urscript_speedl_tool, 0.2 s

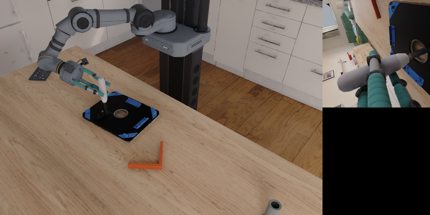R -250 736 1006, 89 28 -37, -42 83 -36, 45. Base. Camera 1651, 0 64 77, 100 0 0

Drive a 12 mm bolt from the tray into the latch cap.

speedl(in_tool([-0.001, 0.003, -0.001, 0.00, 0.00, 0.00]), a=5)
rq_move(195)
set_base([0.000, 0.000, 0.00])
